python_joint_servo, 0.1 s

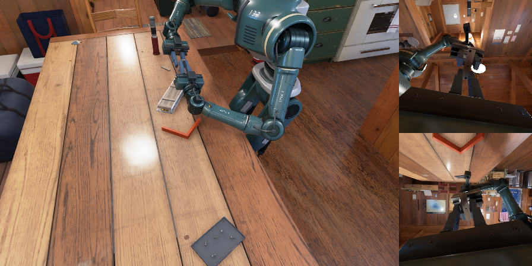R joints 80 52 -96 114 -34 28 91, 401 -12 251, -1 94 -33, -97 -10 -24, 26. L joints 13 25 -25 105 -47 57 80, 393 15 266, 2 -94 34, 97 10 24, 13. Torso joints 395. Base. Camera 584 992 822, -18 -70 -69, -97 26 0
right.servo_j([1.401, 0.914, -1.670, 1.992, -0.599, 0.497, 1.590])
right.gripper.move(0.026)
left.servo_j([0.220, 0.430, -0.436, 1.837, -0.822, 0.989, 1.401])
left.gripper.move(0.013)
torso.move(0.395)
base.move(0.000, 0.000, 0.000)

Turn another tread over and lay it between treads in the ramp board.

right.gripper.move(0.023)
left.gripper.move(0.009)
